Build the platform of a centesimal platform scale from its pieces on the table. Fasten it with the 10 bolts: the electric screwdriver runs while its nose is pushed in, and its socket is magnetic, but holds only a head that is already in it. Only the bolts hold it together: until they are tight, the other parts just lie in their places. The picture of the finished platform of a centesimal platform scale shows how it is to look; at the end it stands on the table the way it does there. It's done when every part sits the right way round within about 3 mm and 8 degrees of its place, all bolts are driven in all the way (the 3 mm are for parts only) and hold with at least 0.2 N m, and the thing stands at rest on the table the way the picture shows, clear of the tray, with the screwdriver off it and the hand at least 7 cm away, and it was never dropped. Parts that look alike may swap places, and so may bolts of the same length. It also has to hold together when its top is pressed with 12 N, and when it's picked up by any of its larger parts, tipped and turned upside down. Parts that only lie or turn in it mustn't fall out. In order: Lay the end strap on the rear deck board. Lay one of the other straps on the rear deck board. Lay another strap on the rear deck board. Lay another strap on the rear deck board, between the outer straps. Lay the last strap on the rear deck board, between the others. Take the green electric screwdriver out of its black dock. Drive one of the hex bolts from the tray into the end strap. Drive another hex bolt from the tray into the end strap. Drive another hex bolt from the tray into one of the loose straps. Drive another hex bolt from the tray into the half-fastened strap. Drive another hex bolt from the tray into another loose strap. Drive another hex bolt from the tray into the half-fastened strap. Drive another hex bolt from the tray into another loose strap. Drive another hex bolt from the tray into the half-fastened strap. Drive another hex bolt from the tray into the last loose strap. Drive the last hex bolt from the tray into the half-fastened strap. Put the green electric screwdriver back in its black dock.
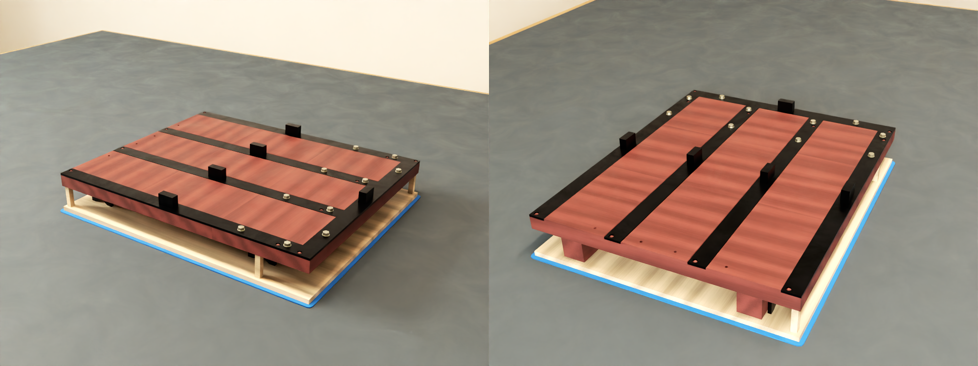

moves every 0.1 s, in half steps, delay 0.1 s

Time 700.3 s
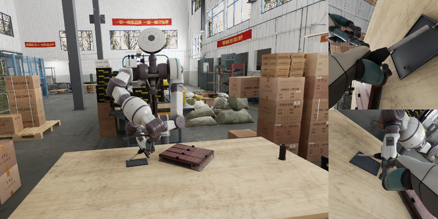C511 R473634552500600500486500599000t544595617i540636649m508550580e415529597 L471649594552583520464499593000t548423628i530450581m508450581e520615682

hold
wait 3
Lm500492493
hold
hold
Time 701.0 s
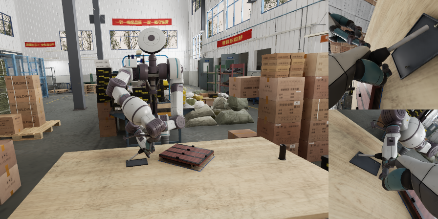C511 R473634552500600500486500599000t544595617i540636649m508550580e415529597 L471649595552583521464499593000t548423628i530450581m508450581e521615682

Lm499493492
Li500493492
hold
hold
hold
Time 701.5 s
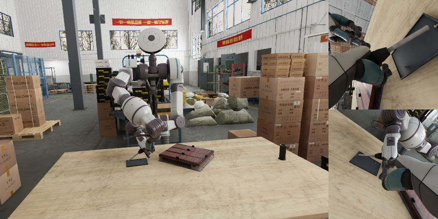C511 R473634552500600500486500599000t544595617i540636649m508550580e415529597 L471649594552583521464499593000t547423628i529450581m507450581e521615682

hold
hold
Li502493492
Lm501493492
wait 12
Lm499492493
hold
Li500493491
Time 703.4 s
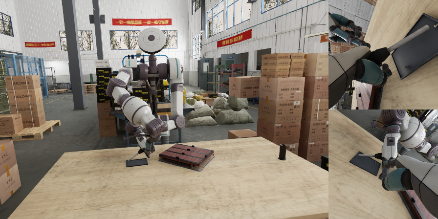C511 R473634552500600500486500599000t544595617i540636649m508550580e415529597 L471649595552583521464499593000t548423628i530450581m507450581e521615682

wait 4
Li501493491m501493492
hold
Li502493491
hold
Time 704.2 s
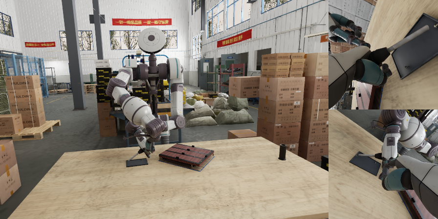C511 R473634552500600500486500599000t544595617i540636649m508550580e415529597 L471649595552583521464499593000t547423628i529450581m508450581e521615682

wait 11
Lm499493492
Li501493492
hold
hold
hold
Lm500493492
hold
hold
hold
hold
hold
hold
Lm501493492
hold
hold
hold
hold
Li500493492
hold
hold
Lm500492493
hold
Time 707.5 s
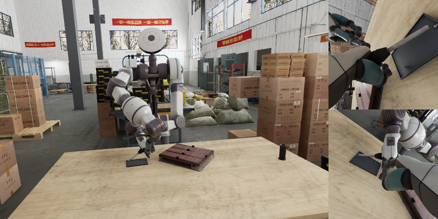C511 R473634552500600500486500599000t544595617i540636649m508550580e415529597 L471649595552583521464499593000t548423628i529450581m508450581e521615682

hold
hold
Li501493491m500493492
hold
hold
Li502493492
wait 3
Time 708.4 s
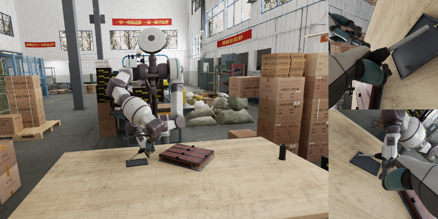C511 R473634552500600500486500599000t544595617i540636649m508550580e415529597 L471649595552583521464499593000t548423628i530450581m507450581e521615682

hold
hold
hold
hold
hold
Lm499493492
hold
Li501493491
hold
Lm500493492
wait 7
Lm501493492
hold
hold
hold
Li500493492
hold
hold
hold
L499490498m500492493e506496492
L497476497498502501500i501493492
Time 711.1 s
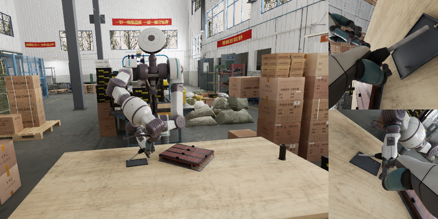C511 R473635552500600500486500599000t544595617i540636649m508550580e415529597 L471649595552583521464499593000t548423628i529450581m508450581e521615682

L491456488496512493500
L482444478494526483500
L471438466490536476500
L462436458486542471500
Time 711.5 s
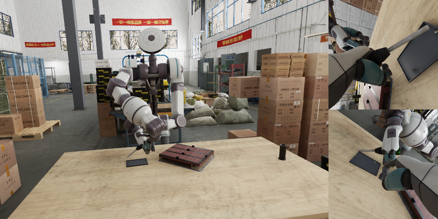C511 R473634553500600500486500599000t544595617i540636649m508550580e415529597 L469639591562578511477505597000t548423628i529450582m508450581e522612677

L457440455487546466500
L458446457486546462500m499493492e517464438
L459450463486542460500i502493491
L458454467486542460500
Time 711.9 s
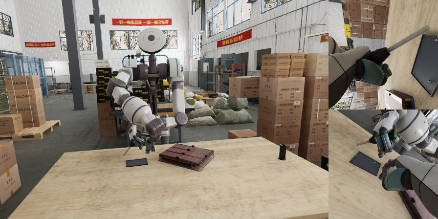C511 R473635553499600500486500599000t544595617i540636649m508550580e415529597 L461626580579558480512516598000t548423628i529450582m507450581e525606664

L457458470485540458500m500493492
L458462474485538457500
L457468478486536456500e511462454
L458474482486534456500
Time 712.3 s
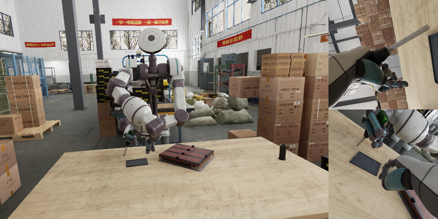C511 R473635553500600500486500599000t544595617i540636649m508550580e415529597 L452616573583527452545517588000t548423628i530450581m507450581e527598654

L463486487486530460500
L469500494488524468500
L479512497493514479500
L491518498498506492500
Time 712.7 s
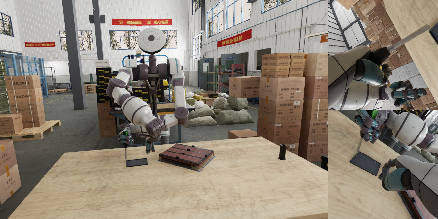C511 R473635553500600500486500599000t544595617i540636649m508550580e415529597 L444613570576499435564510576000t548423628i530450581m507450581e528592647

L498516501
Li501493492
Lm501493492
L500500500502502501500
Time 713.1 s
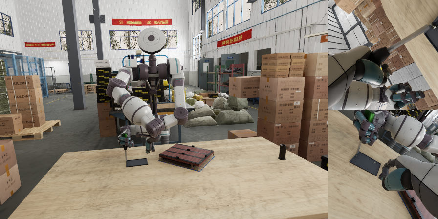C511 R473634552500600500486500599000t544595617i540636649m508550580e415529597 L443616570575497434566509575000t548423628i530450581m507450581e527592647

L500500500
hold
hold
Lm500493492
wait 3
Li500493491
hold
hold
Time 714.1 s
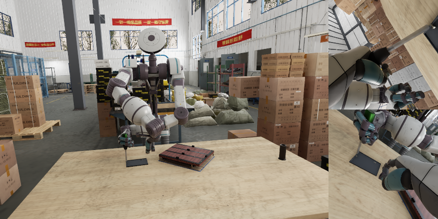C511 R473634552500600500486500599000t544595617i540636649m508550580e415529597 L443616570575498434566508574000t548423628i529450581m508450581e528592647

Lm500493492
hold
hold
hold
hold
Li501493492
hold
hold
hold
hold
Li502493491
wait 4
Lm499493491
hold
Li501493492
L499504498m500493492
L499508496e493496496
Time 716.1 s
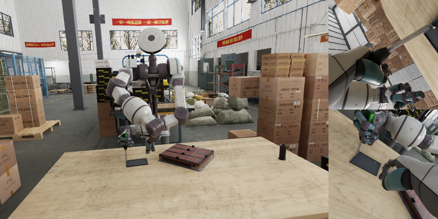C511 R473634552500600500486500599000t544595617i540636649m508550580e415529597 L443616570575498434566508574000t548423628i530450581m507450580e528592647

L498510499
L498508499
L500510500
L501504498
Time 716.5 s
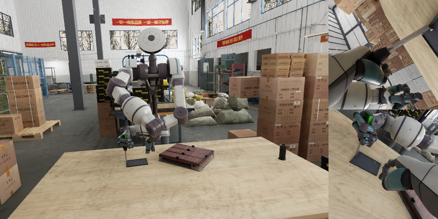C511 R473634552500600500486500599000t544595617i540636649m508550580e415529597 L443618570575497434566508574000t548423628i530450581m507450580e527592647

L503502497i501493492
L505502497
L505502495
L505500495
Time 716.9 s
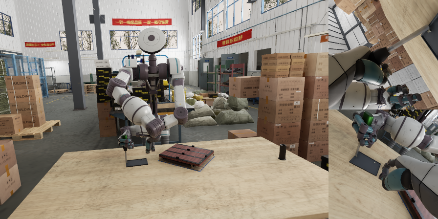C511 R473635553500600500486500599000t544595617i540636649m508550580e415529597 L443619569575499434566509574000t548423628i530450581m507450580e528592647

L505498497
hold
L502494499
L500488500
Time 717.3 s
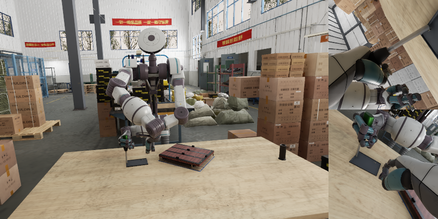C511 R473635553500600500486500599000t544595617i540636649m508550580e415529597 L444619568575499434566509574000t548423628i530450581m507450580e528592647

L498480501m501492493
L498478501
L500484500
L500494500500498500500
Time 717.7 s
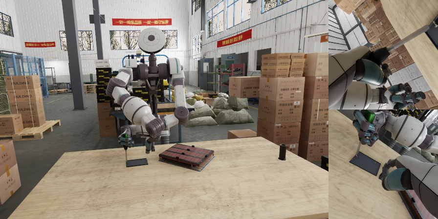C511 R473634552500600500486500599000t544595617i540636649m508550580e415529597 L444615568575498434566508574000t548423628i530450581m508450581e529591646

L500498500i500493492
Lm500493492
hold
hold
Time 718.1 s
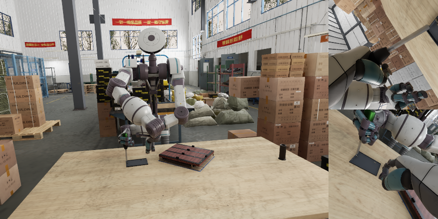C511 R473634552500600500486500599000t544595617i540636649m508550580e415529597 L444614568575497434566508575000t548423628i529450582m508450581e528591646

hold
hold
Lm500493492
Li501493491
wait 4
Li502493492
hold
hold
hold
Lm500493491
hold
hold
hold
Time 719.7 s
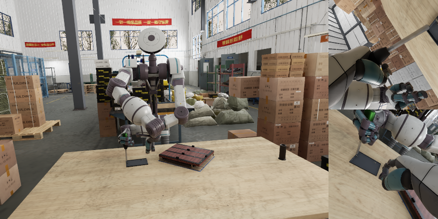C511 R473634552500600500486500599000t544595617i540636649m508550580e415529597 L444614569575497434566508575000t548423628i530450581m508450581e528591646

Li501493491
hold
hold
Lm500493492
hold
Li500493492
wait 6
Li501493492
hold
hold
hold
hold
hold
Li502493492
Lm500492493
hold
hold
hold
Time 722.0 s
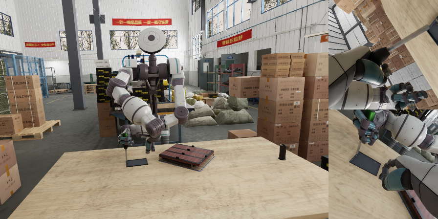C511 R473634552500600500486500599000t544595617i540636649m508550580e415529597 L444614569575497434566508575000t548423628i530450581m508450581e528591646

Lm500493492
hold
Li501493491
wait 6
Li500493492
hold
hold
L499494498502504501500
L498490494502512501500
L493490489501520502500
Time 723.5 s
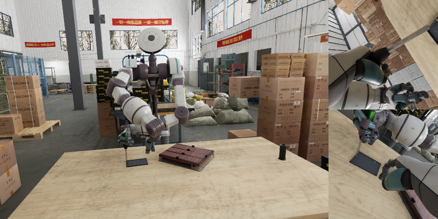C511 R473635553500600500486500599000t544595617i540636649m508550580e415529597 L443614568574497433567508573000t548423628i529450582m507450581e529591646

L488496485501530502500i501493491e544478480
L483504482502534501500
L485510483502534501500m500493491
L486512487501528502500
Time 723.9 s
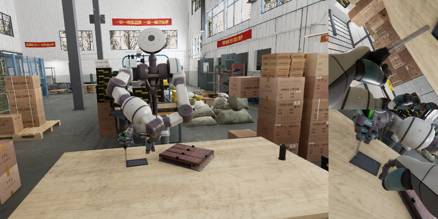C511 R473635553500600500486500599000t544595617i540636649m508550580e415529597 L440614564558498419581508558000t548423628i529450582m507450581e537587643

L492514494501520502500
L495510497502512501500
hold
Li502493491
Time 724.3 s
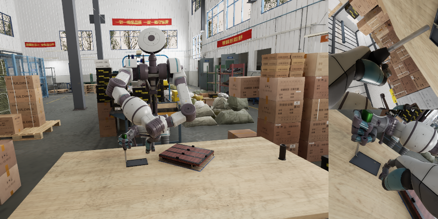C511 R473635553500600500486500599000t544595617i540636649m508550580e415529597 L438616563548498412588508548000t548423628i529450581m507450581e542585642

Lm500493492
hold
hold
hold
hold
Li501493492
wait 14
Li500493492
hold
hold
hold
hold
Li501493492
hold
Lm501492493
hold
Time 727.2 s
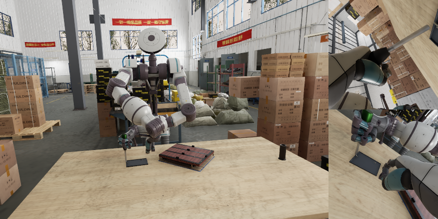C511 R473634552500600500486500599000t544595617i540636649m508550580e415529597 L438616563548498412588508547000t548423628i529450582m507450581e543585642

hold
L500504500m500493492
L499508498i502493491
L499510498e496498499
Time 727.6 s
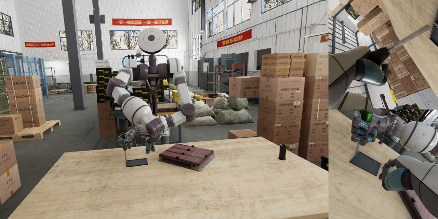C511 R473634552500600500486500599000t544595617i540636649m508550580e415529597 L438617563548498412588508547000t548423628i529450582m508450581e542585642

L502508499
L504506499
L504506501
L505500503
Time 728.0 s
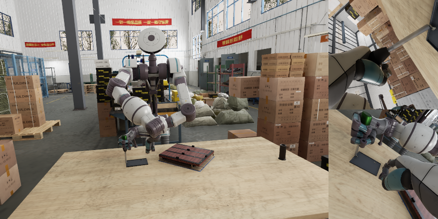C511 R473634552500600500486500599000t544595617i540636649m508550580e415529597 L438619562548498412588508547000t548423628i530450581m508450581e542585642

L505498503
L505498503
L505498503i501493492
L505498503
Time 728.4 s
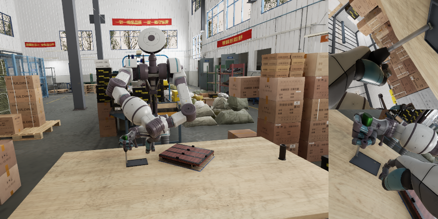C511 R473634552500600500486500599000t544595617i540636649m508550580e415529597 L439619563548498412588508547000t548423628i530450581m508450581e543585642

L504500501
L504502501
L505502503
L503502503i500493491m500493491
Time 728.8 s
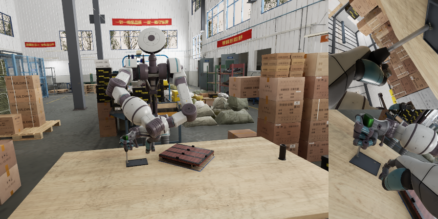C511 R473634552500600500486500599000t544595617i540636649m508550580e415529597 L440619563548498412588508547000t548423628i530450582m508450581e544585643

L502502501
L504502501
L505500503
L505500503
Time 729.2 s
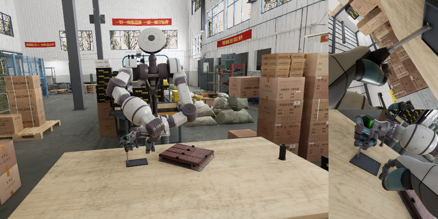C511 R473634552500600500486500599000t544595617i540636649m508550580e415529597 L441620564548498412588508547000t548423628i529450581m508450581e545585643

L505498503
L505498503
L505498503i501493492
L505498503
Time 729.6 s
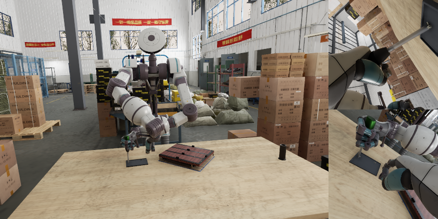C511 R473634552500600500486500599000t544595617i540636649m508550580e415529597 L442620564548498412588508547000t548423628i529450581m508450581e546585643

hold
L500494500
L499488498
L498482499i502493491e500490492
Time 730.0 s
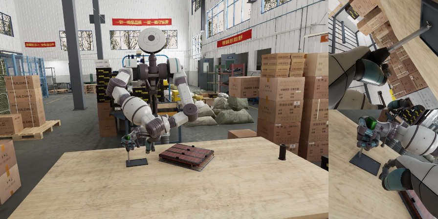C511 R473635552500600500486500599000t544595617i540636649m508550580e415529597 L442619565548498412588508547000t548423628i529450582m508450581e546585643

L498478501
L498482501m499493492
hold
hold
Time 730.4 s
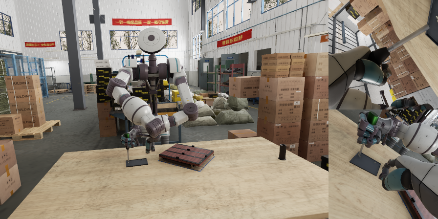C511 R473634552500600500486500599000t544595617i540636649m508550580e415529597 L442616564548498412588508547000t548423628i530450581m508450581e547584642

hold
Lm500493492
Li501493492
hold
hold
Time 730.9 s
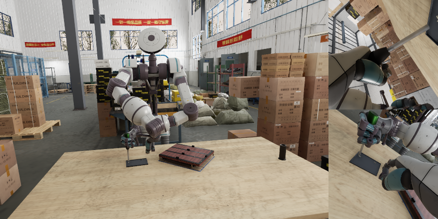C511 R473634552500600500486500599000t544595617i540636649m508550580e415529597 L442616564548498412588508547000t548423628i530450581m508450581e547584642

hold
hold
hold
hold
hold
hold
Lm501492492
hold
hold
Li500493492
hold
hold
Lm500493492
hold
hold
hold
Li501493492
hold
hold
Lm500493492
hold
Li502493491
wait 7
Li501493492m499493492
hold
hold
hold
hold
hold
Lm500493492
Li501493491
hold
hold
hold
hold
Lm501493492
hold
hold
R498498492500502500500 L506496498503496503500
R492498484500506500500 L513494495508492508500i500493492
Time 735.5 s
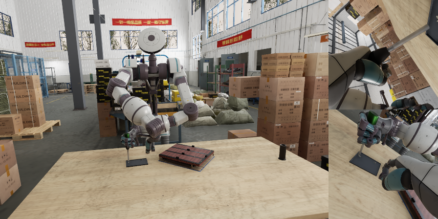C511 R473634552500600500486500599000t544595617i540636649m508550580e415529597 L442616564548498412588508548000t548423628i530450581m508450581e547584642

R478494464500516500500 L525496491514486513500
R463492446500526500500 L533504493515480519500
R442488428500536500500 L542512495519474524500m500493492e501520518
R424488423500542500500 L547518498520472528500
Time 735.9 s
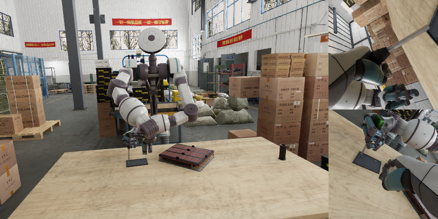C511 R467633543500600501500499600000t544595617i540636649m508550580e416531597 L449616563557511419580513558000t548423628i529450582m508450581e547586644

R407488427500546500500 L550520503518472528500
R394492441498550501500 L554528509516470529500i501493491
R386496466498554501500 L554532515514468531500e505530534
R382498490498556501500 L551534520515468535500
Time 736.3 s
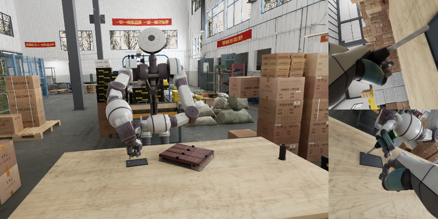C511 R447631529500600501535499594000t544595617i540636649m508550580e414535598 L460623565568534435563519576000t548423628i529450582m508450581e549592650

R392502516498556501500e340470521 L546538525513468536500
R409506540500556500500 L545544532510468537500
R435506558499556498500 L545550538508466537500i502493491
R461510572499558496500 L542556543506466540500e504540557
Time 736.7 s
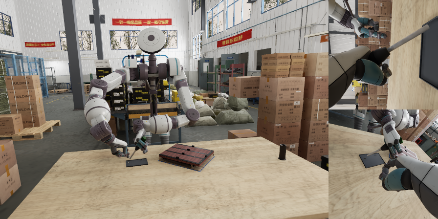C511 R426632533498600501570500572000t544595617i540636649m508550580e383530603 L471633571569557455537525589000t548423628i529450582m508450581e550598659

R485508568499552496500 L532556543504466538500m499493492
R498508554501542496500 L523554540501470535500
R507504535501528498500 L514546529499478527500
R507504521501516498500 L507536519500486516500
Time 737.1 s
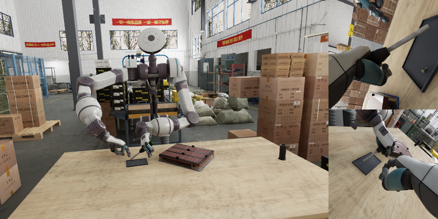C511 R422634546499600501590500544000t544595617i540636649m508550580e357526614 L477646580559575471509529595000t548423628i530450582m507450581e550607672

L503520510500492508500e497506511
R503502503499502498500 Lm500493492
hold
Li501493491
